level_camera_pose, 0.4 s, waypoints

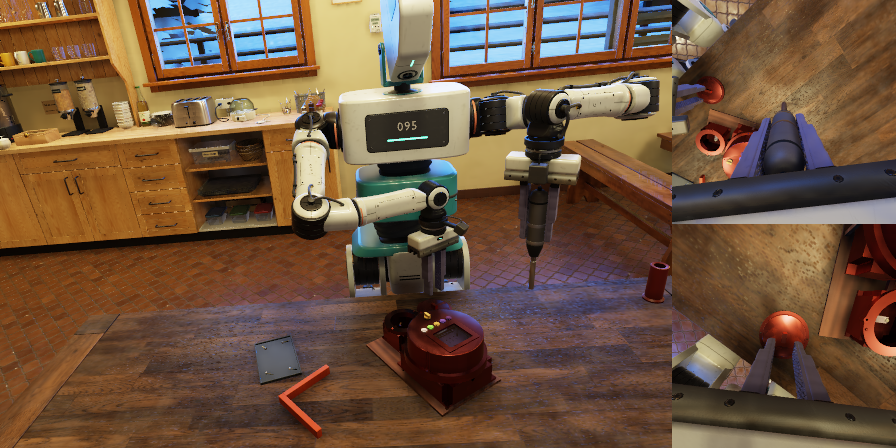R 194 645 1010, 0 100 0, -86 0 -51, 27. L 375 429 846, 0 100 0, 85 0 -53, 36. Base. Camera 718, -4 40 92, 100 10 0
R549661503500600500414500449027 L594607461500600500585500447036 B500500500

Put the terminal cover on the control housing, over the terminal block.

R549673502 L594607461500600500585500447000
